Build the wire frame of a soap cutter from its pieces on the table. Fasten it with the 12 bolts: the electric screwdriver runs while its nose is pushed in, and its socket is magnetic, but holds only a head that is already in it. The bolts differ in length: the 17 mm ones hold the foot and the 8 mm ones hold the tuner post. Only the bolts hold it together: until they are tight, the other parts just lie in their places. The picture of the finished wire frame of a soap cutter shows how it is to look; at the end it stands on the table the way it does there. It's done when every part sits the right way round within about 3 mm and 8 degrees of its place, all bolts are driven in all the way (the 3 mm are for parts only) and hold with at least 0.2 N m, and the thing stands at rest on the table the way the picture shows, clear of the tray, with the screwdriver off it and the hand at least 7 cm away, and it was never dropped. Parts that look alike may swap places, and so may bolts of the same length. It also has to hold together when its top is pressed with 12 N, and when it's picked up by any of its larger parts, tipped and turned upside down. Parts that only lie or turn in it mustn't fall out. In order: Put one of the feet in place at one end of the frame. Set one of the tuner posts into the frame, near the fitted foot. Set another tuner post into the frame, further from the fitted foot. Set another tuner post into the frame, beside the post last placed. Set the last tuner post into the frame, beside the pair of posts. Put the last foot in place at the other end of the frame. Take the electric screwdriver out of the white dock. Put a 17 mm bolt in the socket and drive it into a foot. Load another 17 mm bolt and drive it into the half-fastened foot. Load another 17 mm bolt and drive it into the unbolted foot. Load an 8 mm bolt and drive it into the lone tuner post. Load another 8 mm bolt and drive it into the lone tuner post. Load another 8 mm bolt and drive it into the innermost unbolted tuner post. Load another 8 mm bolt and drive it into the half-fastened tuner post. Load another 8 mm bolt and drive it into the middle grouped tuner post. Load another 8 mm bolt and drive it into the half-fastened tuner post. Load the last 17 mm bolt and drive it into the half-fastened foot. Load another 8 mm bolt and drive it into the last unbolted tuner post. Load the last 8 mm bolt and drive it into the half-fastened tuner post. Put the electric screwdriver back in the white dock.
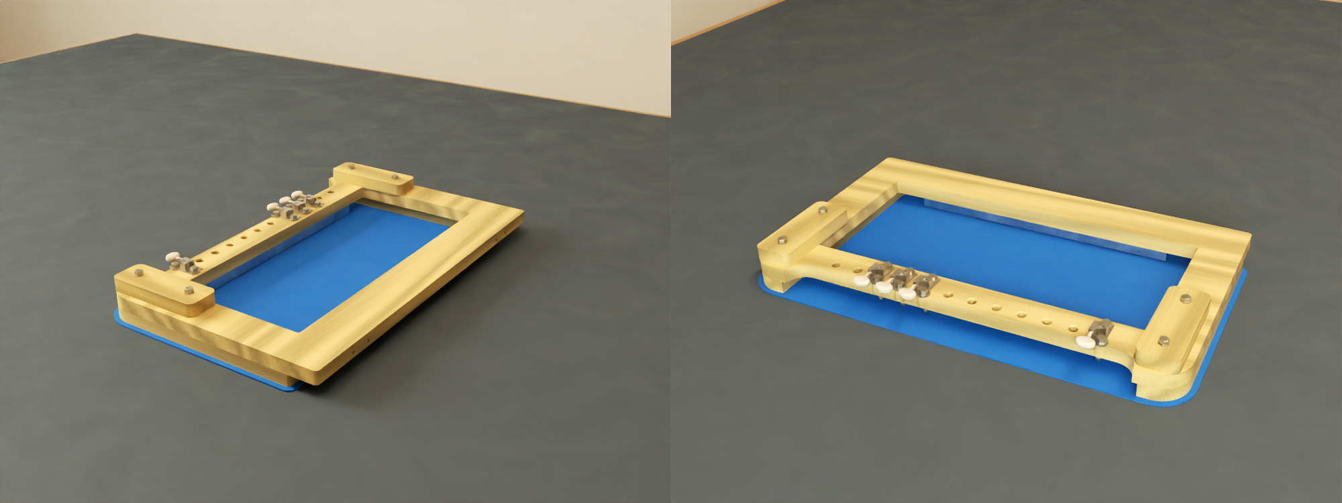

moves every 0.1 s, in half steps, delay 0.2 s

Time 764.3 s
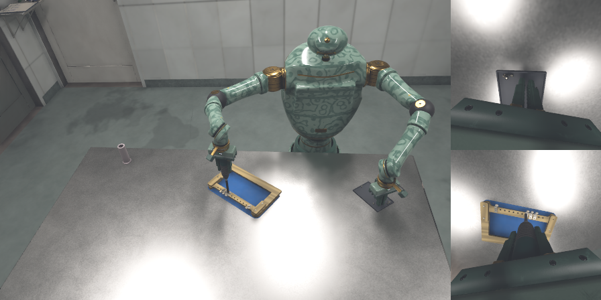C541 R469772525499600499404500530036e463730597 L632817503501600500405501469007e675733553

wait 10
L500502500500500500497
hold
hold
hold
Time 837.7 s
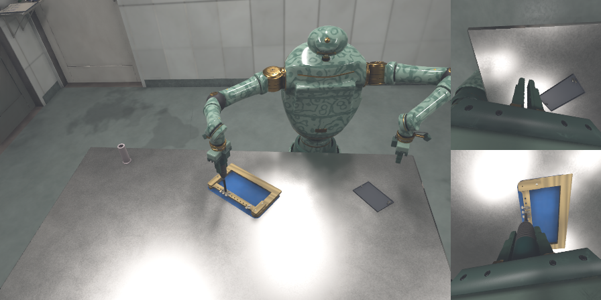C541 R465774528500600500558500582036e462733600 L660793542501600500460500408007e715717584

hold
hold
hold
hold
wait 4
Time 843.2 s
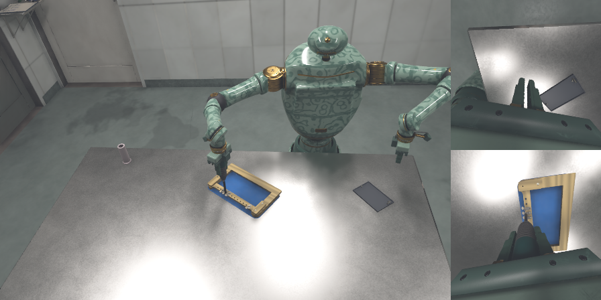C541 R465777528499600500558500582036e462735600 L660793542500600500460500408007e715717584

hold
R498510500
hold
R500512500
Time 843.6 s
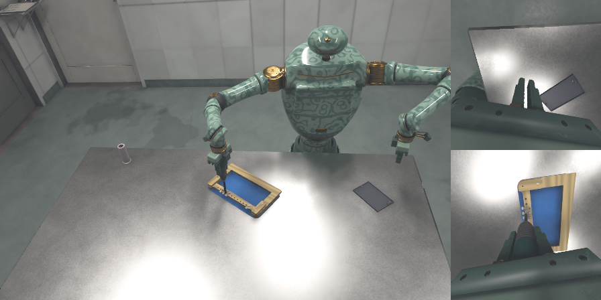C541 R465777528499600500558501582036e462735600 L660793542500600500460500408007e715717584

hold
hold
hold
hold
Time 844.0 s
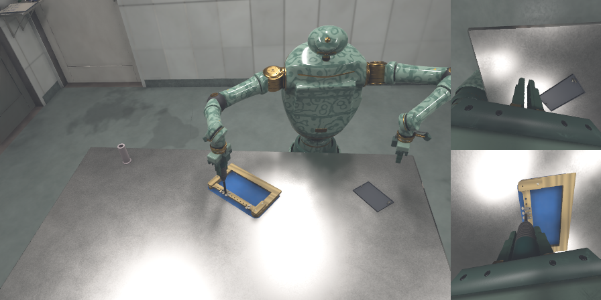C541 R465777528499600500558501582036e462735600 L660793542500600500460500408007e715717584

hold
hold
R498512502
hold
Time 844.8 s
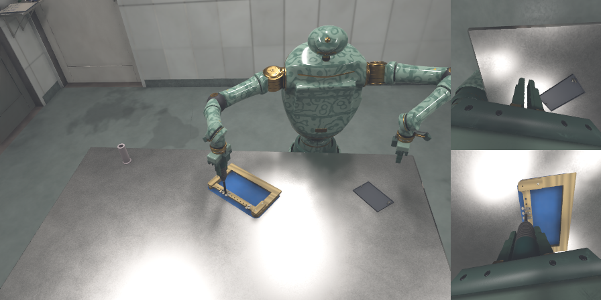C541 R465778528500600500558501582036e462735600 L660793542500600500460500408007e715717584

R500512500
hold
hold
hold
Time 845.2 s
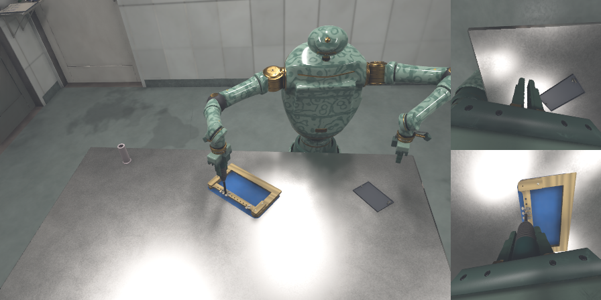C541 R465778528499600500558500582036e462735600 L660793542500600500460500408007e715717584

hold
hold
hold
hold
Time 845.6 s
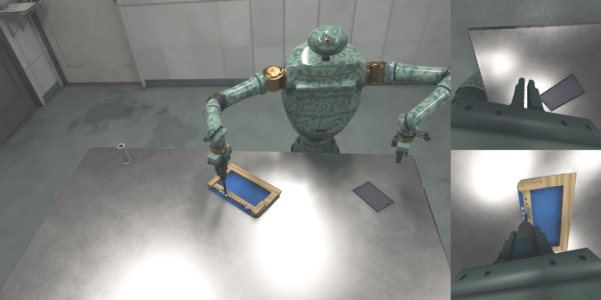C541 R465778528499600500558501582036e462735600 L660793542500600500460500408007e715717584

hold
hold
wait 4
R498494502
R498468502
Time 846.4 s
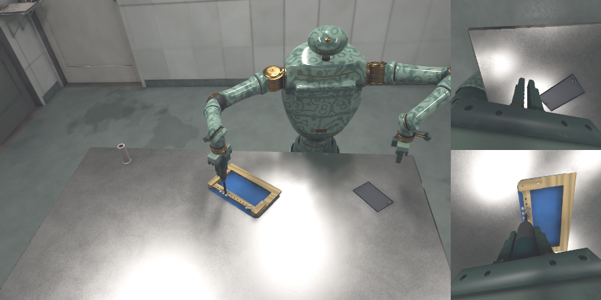C541 R465778528499600500558501582036e462735600 L660793542500600500460500408007e715717584

R497464504
R499472504
R502486502
hold
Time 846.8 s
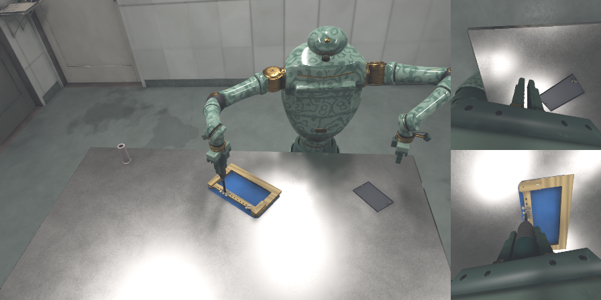C541 R464773528499600500558500582036e462733600 L659793542501600500460500408007e715717584

hold
hold
hold
hold
hold
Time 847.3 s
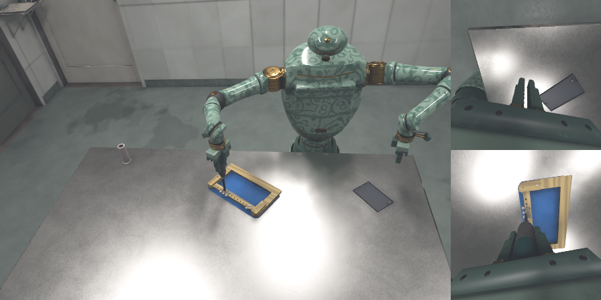C541 R464772528499600500558500582036e462732600 L660793542501600500460500408007e715717584

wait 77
L502500500500500498497
L501502496500498498500
L497504491503492496500
L494508485503486492500
L492512476504480487500
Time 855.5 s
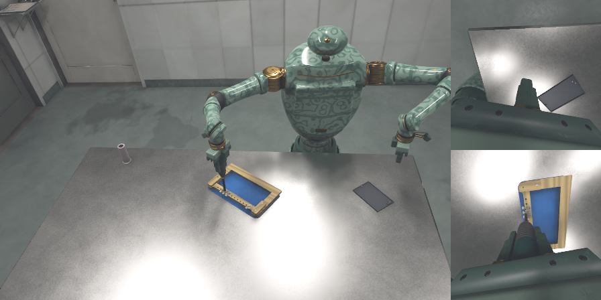C541 R464772528499600500558500582036e462732600 L660793541501600500461501408000e714717583

L489514468507474483500
L488516461507470481500
L487518457506466479500
L485518457504466476500
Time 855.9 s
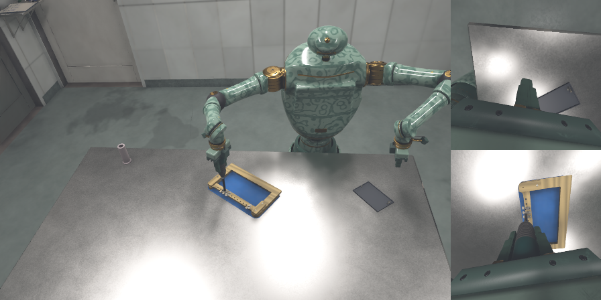C541 R464772528499600500558500582036e462732600 L658796536510599505475508403000e707716575

L483518457502466476500
L483520457500466474500
L483518457500468474500
L483518457498468473500
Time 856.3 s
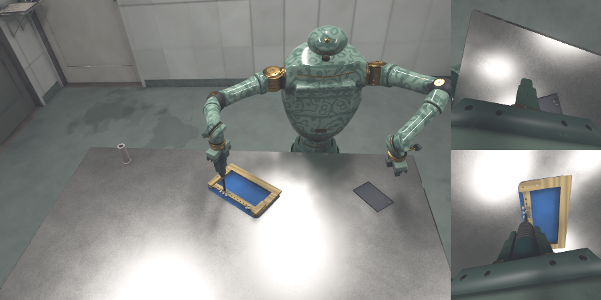C541 R464772528499600500558500582036e462732600 L655800527524596514502514401000e692717562

L483518459496468473500
L483520459496470473500
L484518461496474475500
L487514467496478477500e425544485
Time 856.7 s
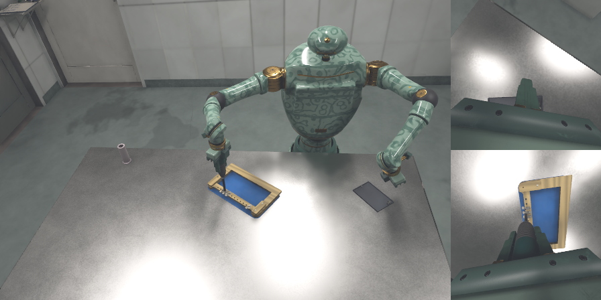C541 R464772528499600500558500582036e462732600 L651805517539590522529511405000e673722553

L492510476495484481500
L494508485496490487500
L497502491497494493500e482520501
hold
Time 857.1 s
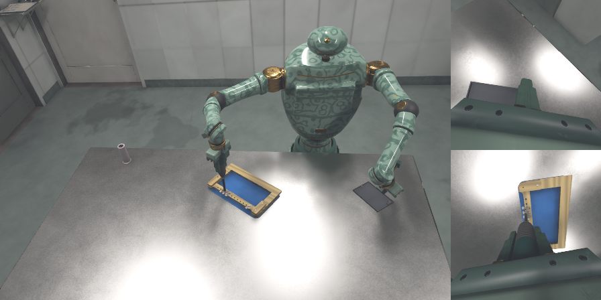C541 R464772528499600500558500582036e462733599 L648808510549583528547502412000e656731550

hold
hold
hold
hold
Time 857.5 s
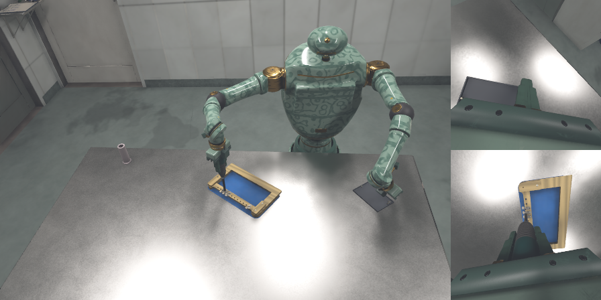C541 R464772528499600500558500582036e462732599 L647809508550582528549500413000e654733550

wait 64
L500500500
L498504498
L496510497
L494514497500498500500
L494516499
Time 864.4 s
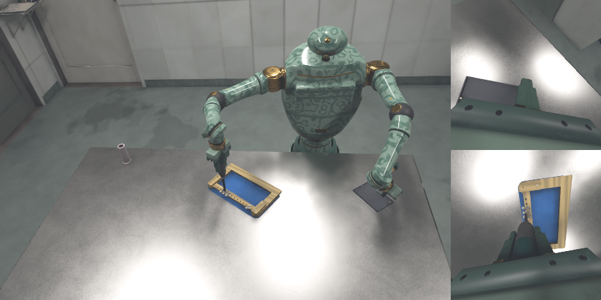C541 R464772528499600500558500582036e462732599 L647809508550582528549500413000e653734550

L498516500
L498512500498500500500
L500508500
L500504500
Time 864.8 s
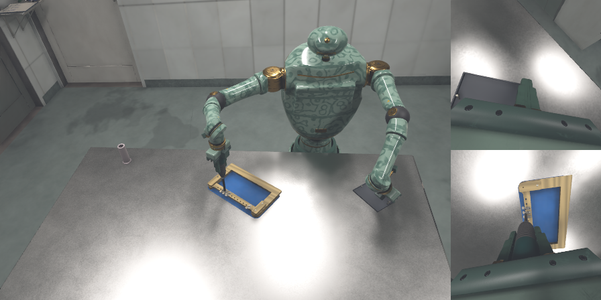C541 R464772528499600500558500582036e462732599 L646813507550581529550500413000e650738550

L500502500
L500502500
hold
hold
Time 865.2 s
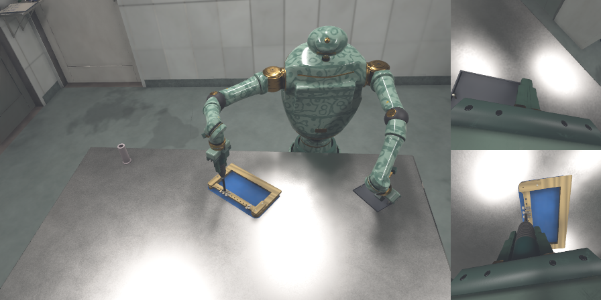C541 R464772528499600500558500582036e462732599 L646814507550582528550499413000e650739550

L502498502
hold
hold
hold
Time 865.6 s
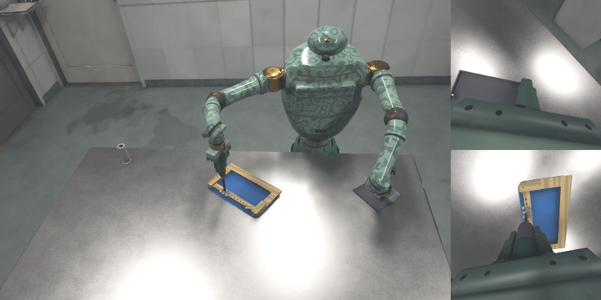C541 R464772528499600500558500582036e462732599 L646814507550582528550499413000e650739550

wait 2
L500500500
L500502500
L502502502
L502502502
L500502502
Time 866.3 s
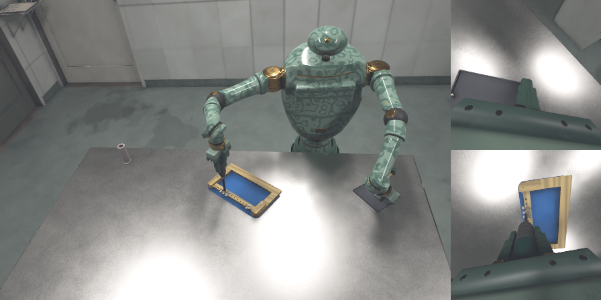C541 R464772528499600500558500582036e462732599 L646815507550582528550499413000e649740550

L500502502
L500502502
L502502502
hold
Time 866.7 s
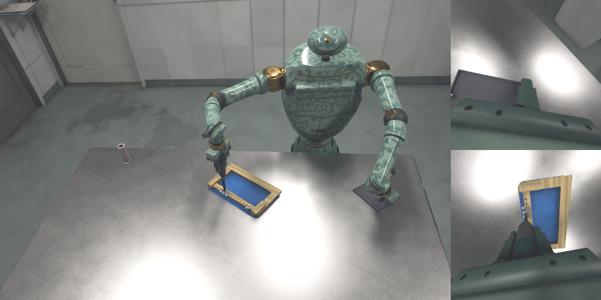C541 R464772528499600500558500582036e462732599 L646815507550582528550499413000e649740550

hold
L500500500
hold
hold
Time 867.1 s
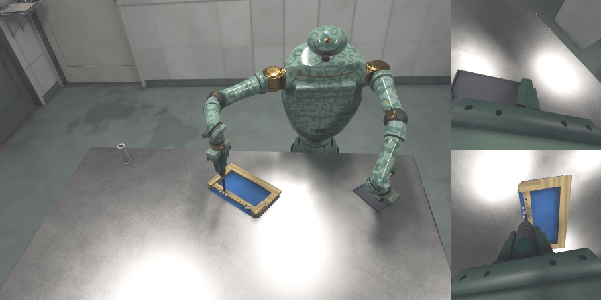C541 R464772528499600500558500582036e462732599 L646816507550582528550499413000e649740550

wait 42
L500498502
L496498499500500502500
L494498497497500506500
L490500496495500507500
L489500494495498507500
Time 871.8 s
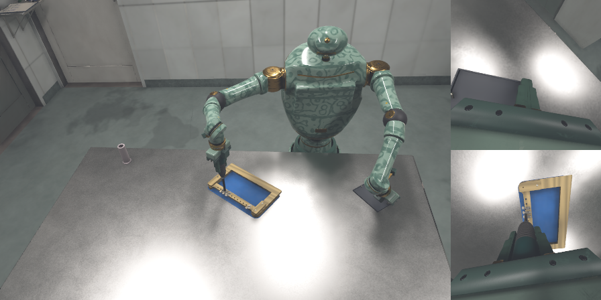C541 R464772528499600500558500582036e462732599 L645816507550582528550499413000e649741550

L487500494496498510500
L487502494496500510500
L490502496495500507500
L492502497497500506500
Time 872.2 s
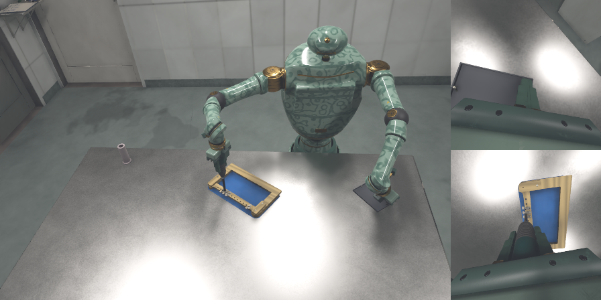C541 R464772528499600500558500582036e462732599 L643816505544586526551500414000e650740550

L496500497497500506500
L500496502497500506500
L506490503494500509520
L508482503491500515500
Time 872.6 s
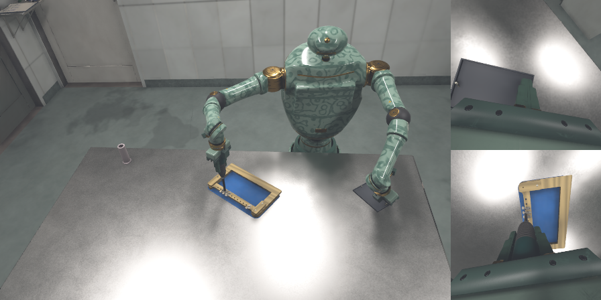C541 R464772528499600500558500582036e462732599 L642816505541588523551499414000e652739550

L507478505488500520500
L507474505488500524500
L507474505485500526500
L507478505486500524500
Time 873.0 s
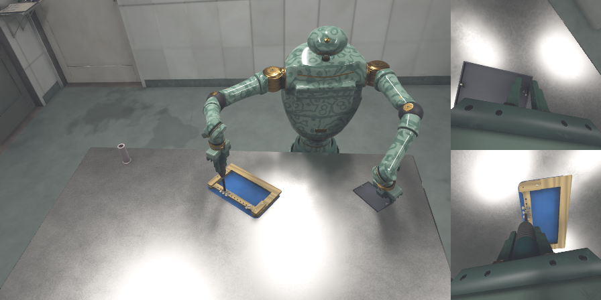C541 R464772528500600500558500582036e462732599 L643812505530594517550499414020e663734551

L505484505490500521500
L504488503494500513500
L502494502497500506500
hold
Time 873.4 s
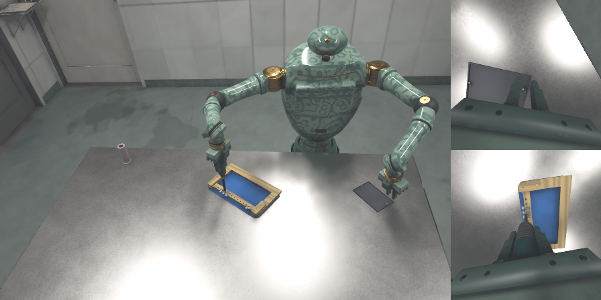C541 R464772528499600500558500582036e462732599 L644808506515599508550500414020e679731555

hold
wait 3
L502498502500500502500
hold
hold
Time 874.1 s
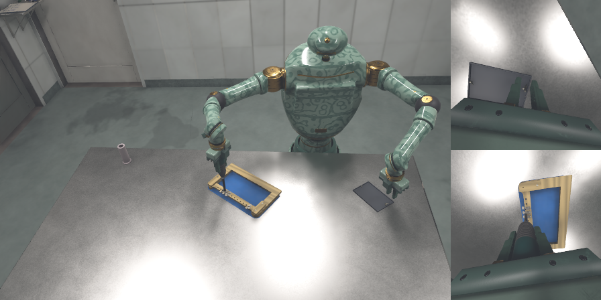C541 R464772528499600500558500582036e462732599 L644808506513599507550500414020e681730555

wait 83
L500498500500498500507
L500500500498494500500
L500500500498488500500
L498500500496478499500
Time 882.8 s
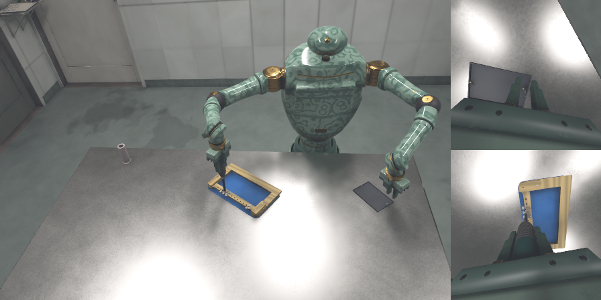C541 R464772528499600500558500582036e462732599 L644808506513599507551500414027e681730556

L496498499496468501500
L494498501494460501500
L494500499492454501500
L494502499492450501500
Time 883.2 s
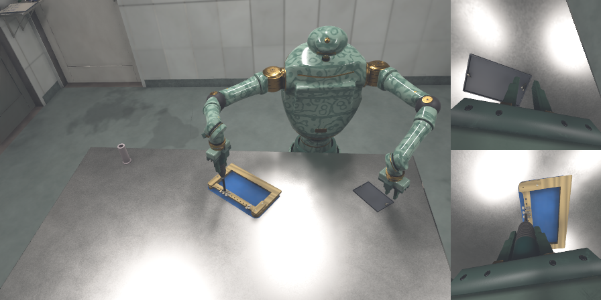C541 R464772528499600500558500582036e462732599 L644808506511599507564498423027e681731556

L494500499493448503500
L492500499493448503500
L492500499493448503500
L494500499493448503500
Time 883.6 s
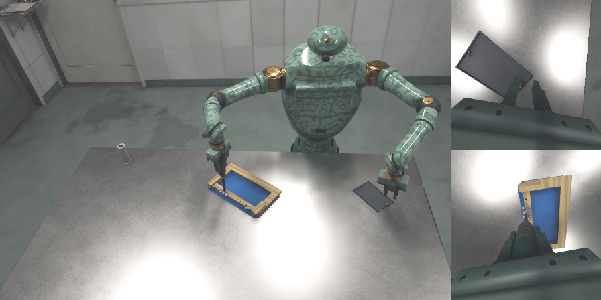C541 R464772528499600500558500582036e462732599 L642808505509600505587495452027e682733556

L494498497493448503500
L494500499495448503500
L494500499495448503500
L494500497495448503500
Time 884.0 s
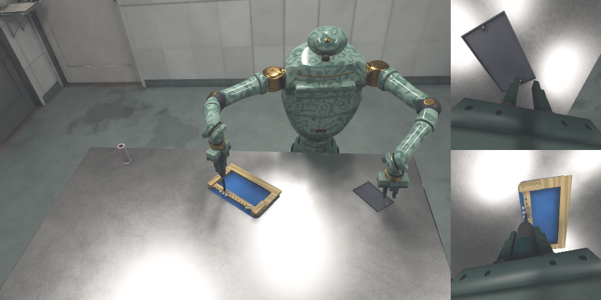C541 R464772528499600500558500582036e462732599 L641809505505600502599495489027e684735557

L492498497497450504500
L494500499498454502500
L494500499498464502500
L496500499498474502500e504514503
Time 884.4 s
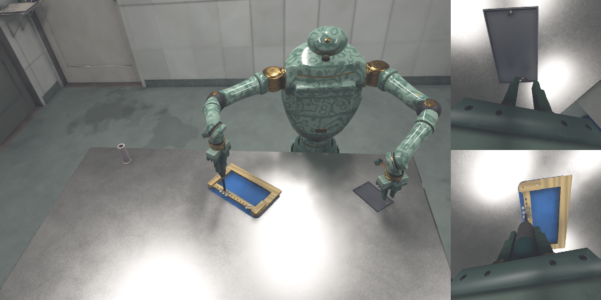C541 R464772528499600500558500582036e462732599 L640809504502600501596498528027e684737557

L498498500500482502500
L500500502500490502500
hold
hold
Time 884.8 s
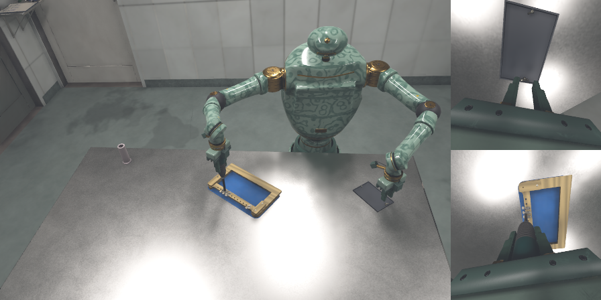C541 R464772528499600500558500582036e462733599 L639809504501600500588499548027e684739557

hold
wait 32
L502500502
L500506502
L500514500
